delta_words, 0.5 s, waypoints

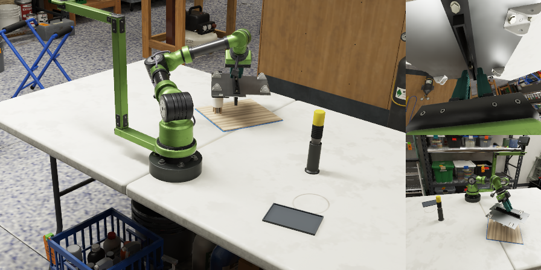R 147 690 2014, 0 80 60, -100 0 -1, 20. Camera 1618, 1 43 90, 100 -3 0

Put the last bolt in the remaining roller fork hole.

R up 3 away 1 tipnear 5 cw 1 close 6
